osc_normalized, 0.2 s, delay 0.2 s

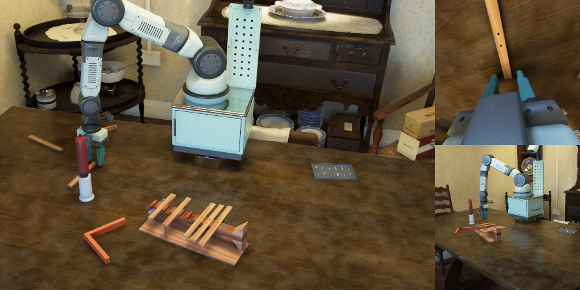R 177 -386 24, 0 0 -100, -16 -99 0, 41. Camera 1684 339 1072, -84 -16 -51, -21 98 4

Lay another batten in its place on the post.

[0.173, -0.028, 0.022, 0.000, 0.000, 0.000, 0.06]
